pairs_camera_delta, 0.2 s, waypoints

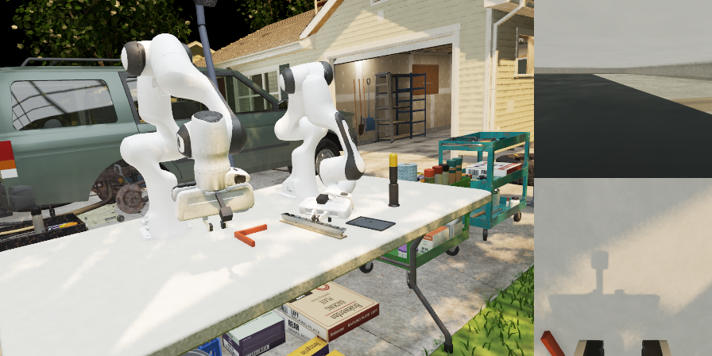R -129 121 961, 3 95 31, -92 15 -37, 24. L 179 143 1343, -55 47 -69, 80 5 -60, 11. Camera 447, -8 -98 -19

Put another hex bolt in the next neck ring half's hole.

L: position x=+0 y=-3 z=-1 rotation rx=+0.0 ry=+0.0 rz=-0.1
